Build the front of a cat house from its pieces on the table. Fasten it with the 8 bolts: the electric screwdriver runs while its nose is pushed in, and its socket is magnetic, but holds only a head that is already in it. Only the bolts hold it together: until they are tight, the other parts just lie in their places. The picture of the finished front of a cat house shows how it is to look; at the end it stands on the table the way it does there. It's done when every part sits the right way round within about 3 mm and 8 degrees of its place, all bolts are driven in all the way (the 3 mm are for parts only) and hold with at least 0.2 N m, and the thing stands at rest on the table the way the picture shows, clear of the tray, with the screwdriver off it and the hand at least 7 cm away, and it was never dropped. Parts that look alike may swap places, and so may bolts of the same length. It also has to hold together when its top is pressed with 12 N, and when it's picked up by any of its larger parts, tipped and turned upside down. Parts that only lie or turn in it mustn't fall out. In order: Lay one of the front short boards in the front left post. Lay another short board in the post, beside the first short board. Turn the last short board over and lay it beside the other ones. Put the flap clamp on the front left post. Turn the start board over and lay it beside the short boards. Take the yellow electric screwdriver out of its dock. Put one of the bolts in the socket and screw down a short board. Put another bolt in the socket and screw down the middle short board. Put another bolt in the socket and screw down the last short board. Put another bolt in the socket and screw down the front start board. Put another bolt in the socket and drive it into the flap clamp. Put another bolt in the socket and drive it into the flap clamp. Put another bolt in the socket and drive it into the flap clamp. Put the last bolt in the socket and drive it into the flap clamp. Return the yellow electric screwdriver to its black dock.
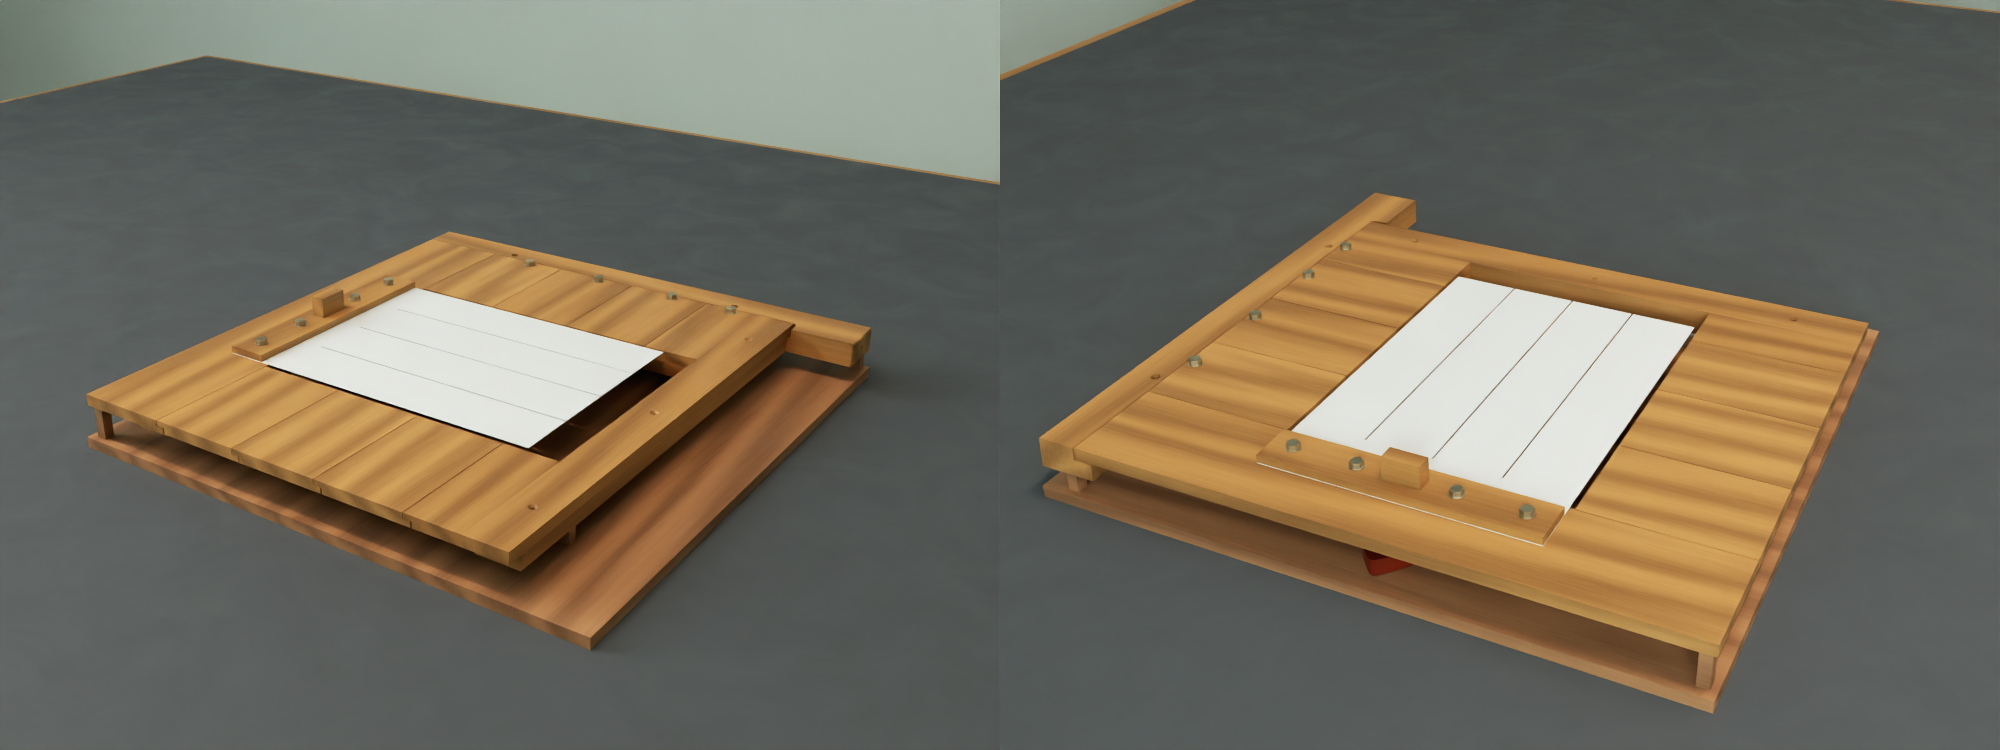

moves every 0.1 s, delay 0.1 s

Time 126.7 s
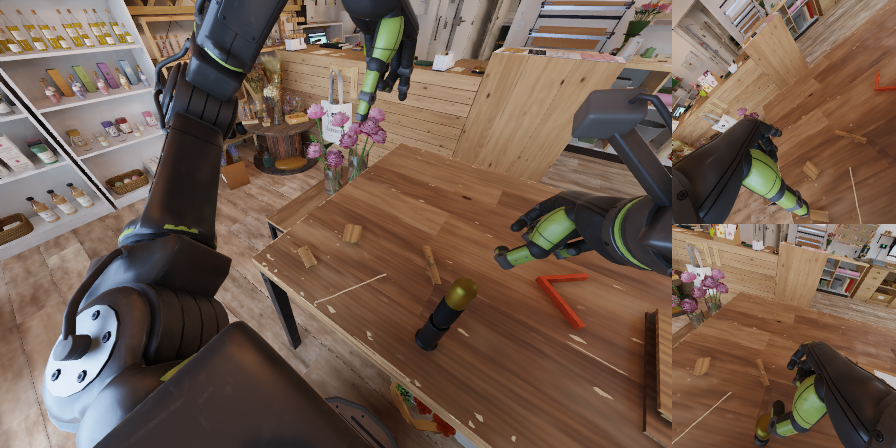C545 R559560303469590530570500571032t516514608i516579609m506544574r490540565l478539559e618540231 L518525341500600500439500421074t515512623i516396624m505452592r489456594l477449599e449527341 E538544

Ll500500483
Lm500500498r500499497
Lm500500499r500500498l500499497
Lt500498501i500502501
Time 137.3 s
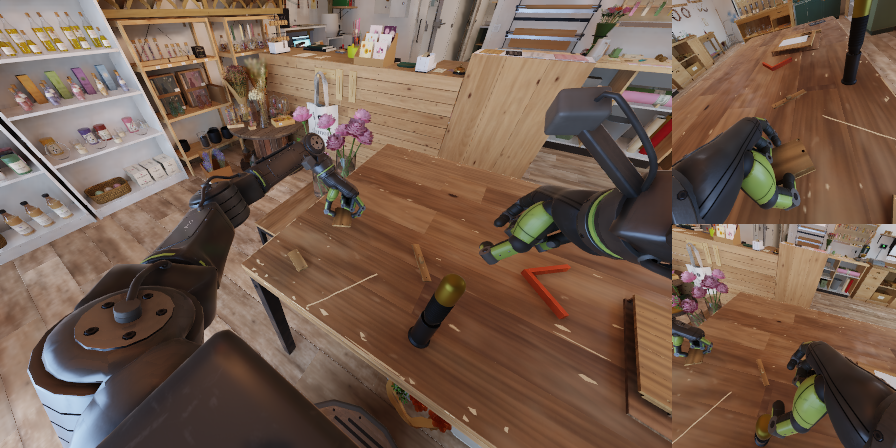C544 R552560308466590527563500577032t516514608i516579609m506544574r490540565l478539559e618540241 L500615376497593465400500509028t517482607i516423608m506455563r490458556l478458551e437573336 E533543

E386482
E393484
E418488
hold
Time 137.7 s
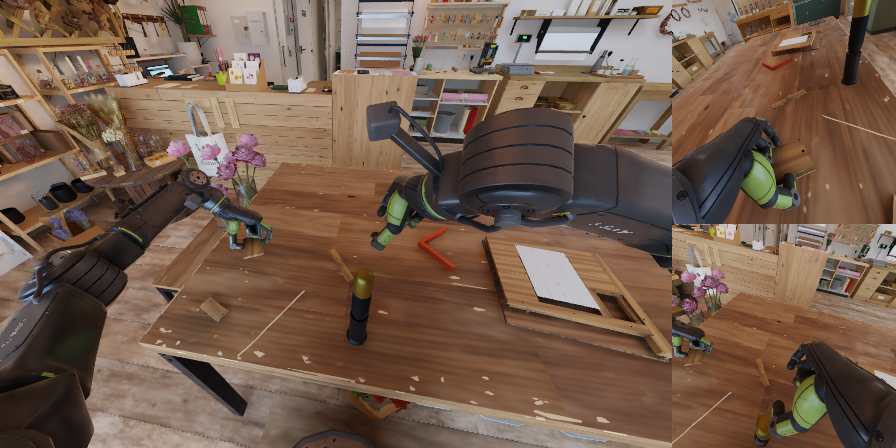C540 R512561322458590509522500597032t516514608i516579609m506544574r490540565l478539559e600542291 L435616360513593467407500464028t517482607i516423608m506455563r490458556l478458551e396575297 E506539

hold
hold
hold
hold
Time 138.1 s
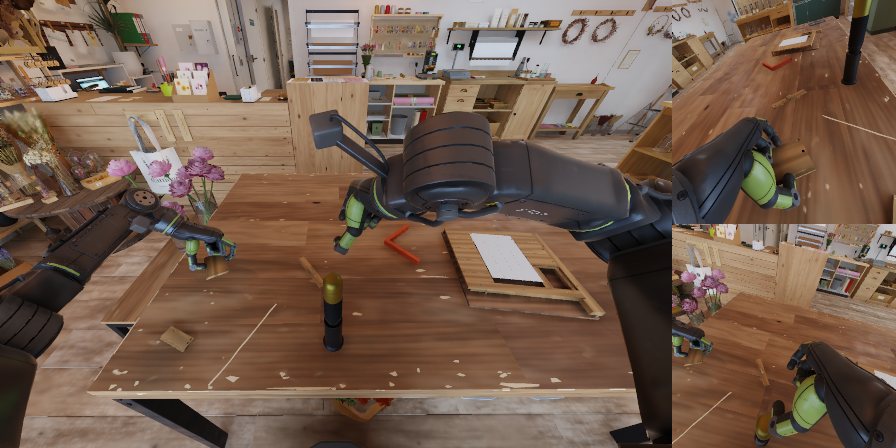C539 R501562323457590504511500599032t516514608i516579609m506544574r490540565l478539559e592542302 L420616351517593469411500454028t517482607i516423608m506455563r490458556l478458551e389575284 E500538

hold
Lt499494498
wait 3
R501500500499502501500 L503498498498499500500
R502501501498504503500 L506497496496497500500
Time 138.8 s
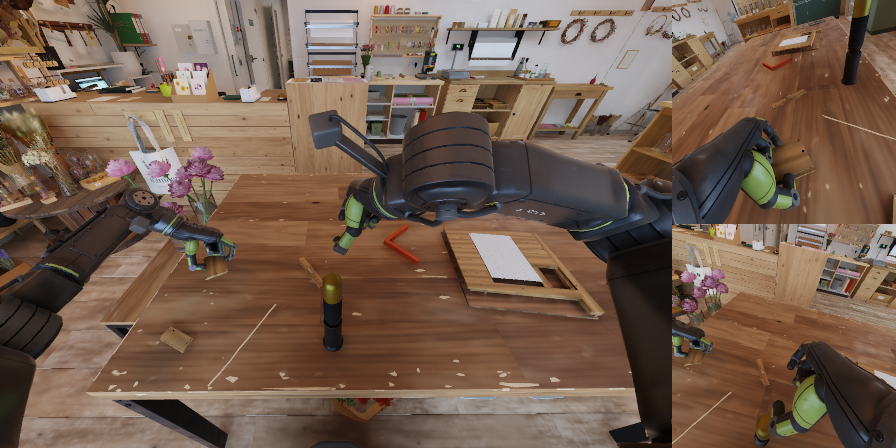C539 R501562323457590504511500599032t516514608i516579609m506544574r490540565l478539559e592542302 L420616351517593469411500454028t516482607i516423608m506455563r490458556l478458551e389575284 E500538

R503503503496507506500 L511496493492494500500
R504505505494510508500 L515495490488492499500
R505506506493513508500 L518494488486490499500
R505506506492514509500 L518494488485490499500e498498498
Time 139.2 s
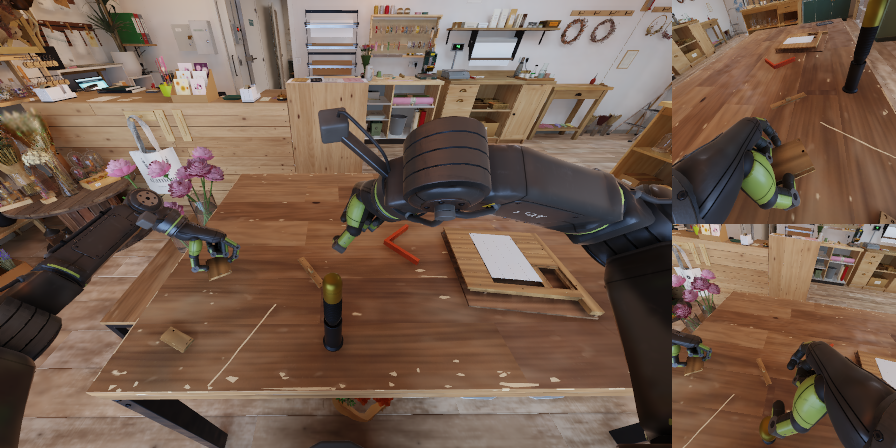C539 R501563324450587504520507598032t516514608i516579609m506544574r490540565l478539559e593544302 L424615348520589459415495447028t516482607i516423608m506455563r490458556l478458551e389575283 E500538

R504506506492513509500 L518494488485489499500
R504507507492513509500 L519493489485489499500
R504507507492514510500 L520493490485489499500
R504507506492514510500 L520492491485490500500
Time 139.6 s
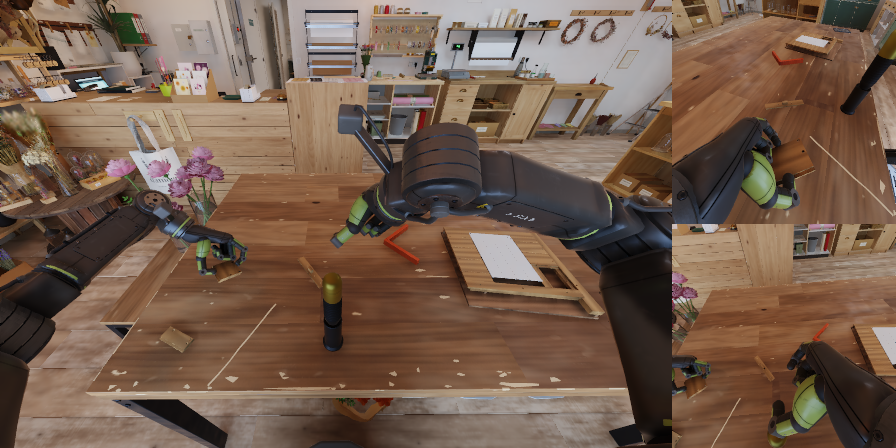C539 R502566328440580505537523590032t516514608i516579609m506544574r490540565l478539559e594548302 L432612343529578445424483437028t516482607i516423608m506455563r490458556l478458551e388575282 E500538

R505507506492514510500 L520492491485490499500
R505506507492514509500 L521491491484489499500
R504506507493513509500 L520492492484489499500
R504507506493513509500 L520492493485490499500
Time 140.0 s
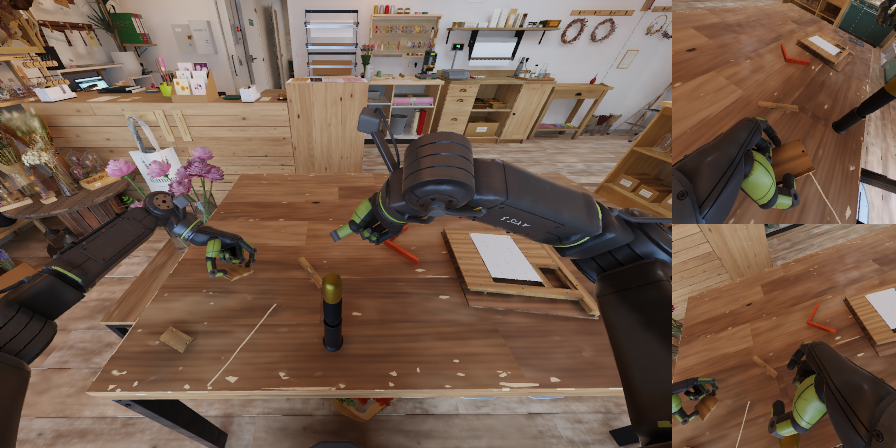C539 R503569331431571509551540577032t516514608i516579609m506544574r490540565l478539559e595552302 L441609339539563433435468431028t516482607i516423608m506455563r490458556l478458551e388575282 E500538

R504508506492514510500 L520492493485490499500
R504507506492514510500 L521491494485489499500
R504507506492514510500 L521491495485489500500
R504506506492513509500 L520491495485489500500
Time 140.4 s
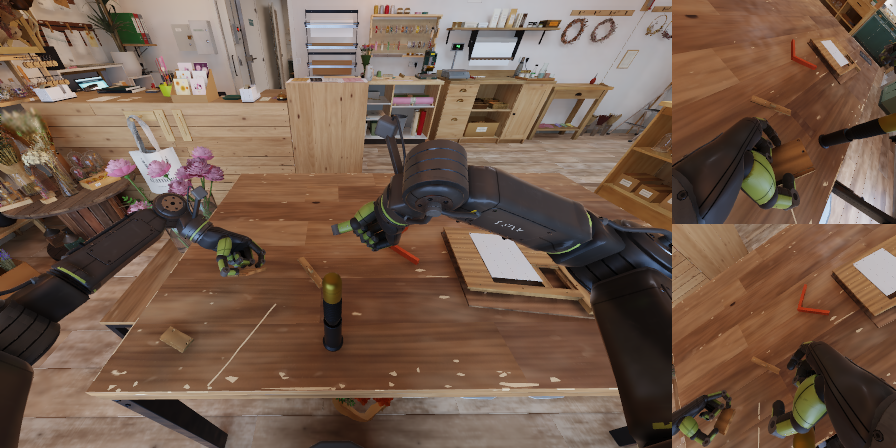C539 R504572334424562516558555560032t516514608i516579609m506544574r490540565l478539559e596557301 L450605336551547428445453431028t516482607i516423608m506455563r490458556l478458551e388576283 E500538

R503506506492513509500 L521490496485489499500
R503507506492514510500 L521490497485489499500e501498502
R503507506492514510500 L520490498485490499500
R503507506492514509500 L519491498485490499500
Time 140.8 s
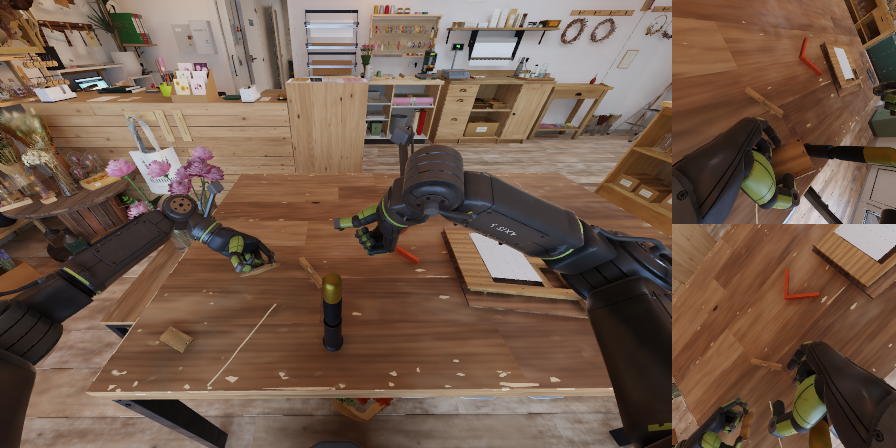C539 R505575338419554525559570540032t516514608i516579609m506544574r490540565l478539559e596561301 L459601335563530428456438435028t516482607i516423608m506455563r490458556l478458551e389576283 E500538

R503506505492513509500 L520491499485489499500
R503507505492513509500 L520491499485489499500
R503507506492514510500 L520491500485489499500
R503507506492514510500 L519492501485489499500
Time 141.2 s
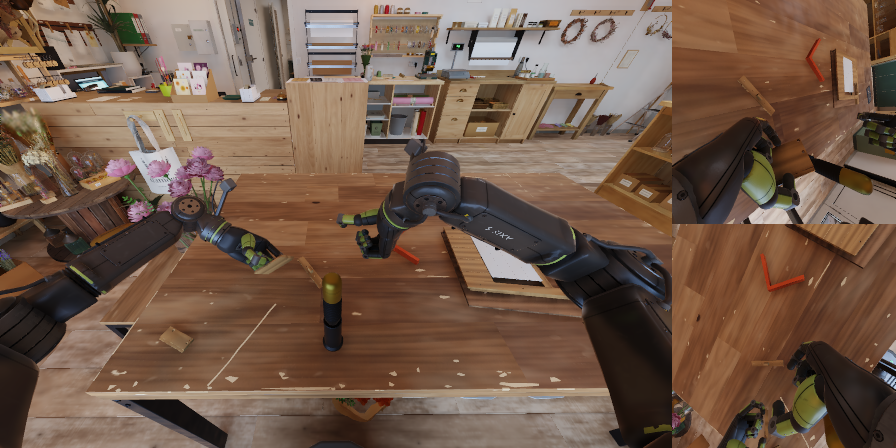C539 R506578341419546535555581519032t516514608i516579609m506544574r490540565l478539559e597565300 L468597335574513434464425444028t516482607i516423608m506455563r490458556l478458551e389576284 E500538

R503506505493514509500 L518492502485490499500
R503506505493513509500 L518493503485490500500
R502506506492513510500 L519492503485489500500
R502506505492513509500 L519492504485489499500
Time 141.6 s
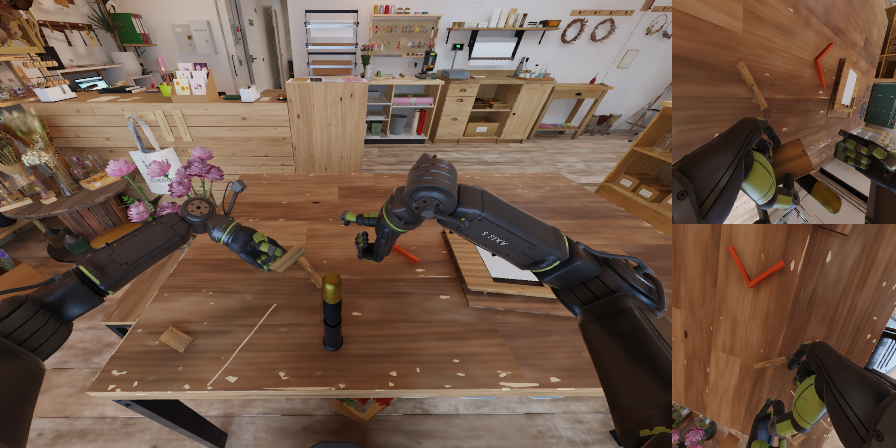C539 R507581344421540547544590499032t516514608i516579609m506544574r490540565l478539559e597569299 L476593337584499445471414458028t516482607i516423608m506455563r490458556l478458551e391576285 E500538

R502505504493512509500 L518493504485489499500
R501505504494511508500 L517494504485490499500e504497504
R501503503496508505500 L517495505485490499500
R501501501497505503500 L517495505485489499500
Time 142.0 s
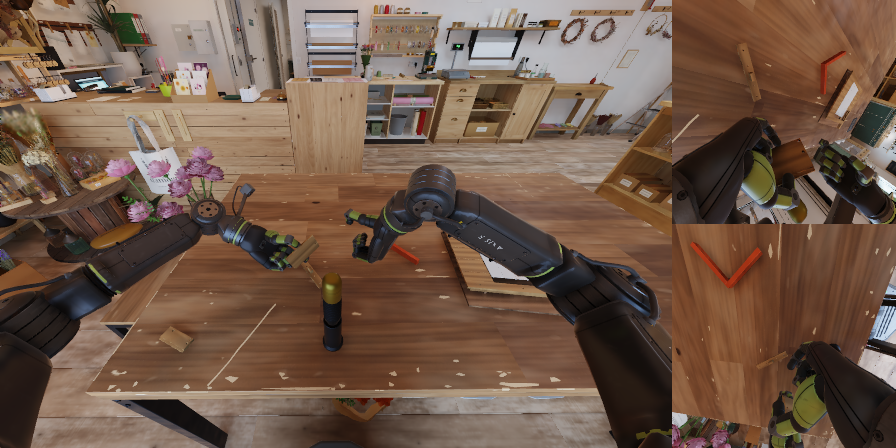C539 R508584347426535557530593482032t516514608i516579609m506544574r490540565l478539559e597573298 L484590340591487461476406474028t516482607i516423608m506455563r490458556l478458551e392576287 E500538

R501501500 L517496505485489500500
L516495505485489499500
L515497506485489499500
L515498506485489499500
